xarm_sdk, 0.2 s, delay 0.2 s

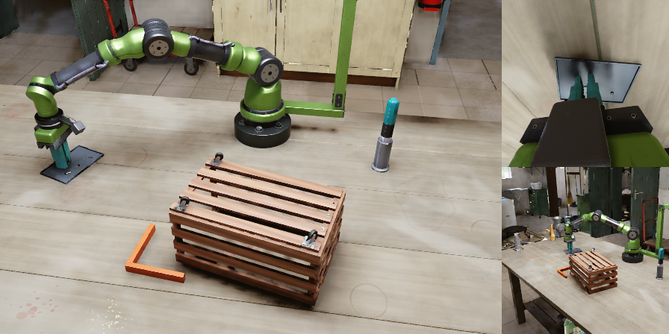R 256 -511 22, -1 0 -100, -100 5 1, 11. Camera 1207 175 805, -78 -14 -61, -16 99 -1
arm.set_servo_cartesian([255.5, -511.2, 21.6, 179.6, -0.3, -92.9])
arm.set_gripper_position(97)

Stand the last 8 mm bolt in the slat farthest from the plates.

arm.set_servo_cartesian([255.5, -511.1, 17.3, 179.7, -0.3, -92.8])
arm.set_gripper_position(151)
